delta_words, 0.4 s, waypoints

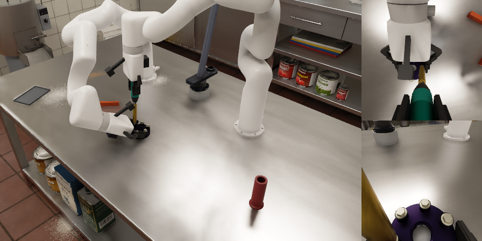R -174 838 1090, 77 52 38, 44 0 -90, 83. L -178 653 1118, -5 100 -1, -46 -2 89, 32. Camera 861, 0 59 81, 100 0 0

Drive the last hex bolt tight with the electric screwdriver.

R right 0 tipaway 0 close 4 L left 1 down 3 near 1 tipaway 0 close 32
